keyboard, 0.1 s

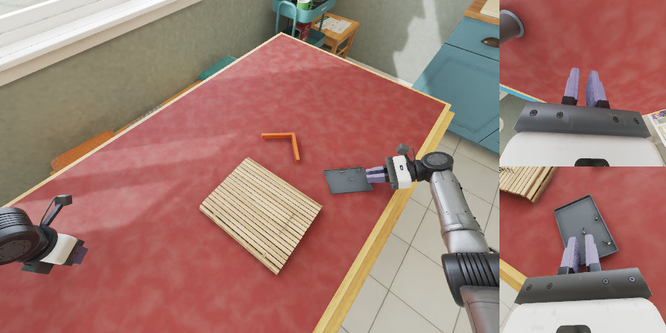R 410 633 365, -85 50 13, 15 0 99, 12. L -421 550 99, 0 100 0, 99 0 -15, 16. Base. Head 0 58. Camera 680, 0 84 54, 100 0 0

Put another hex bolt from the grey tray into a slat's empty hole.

R> a10 f2 w1
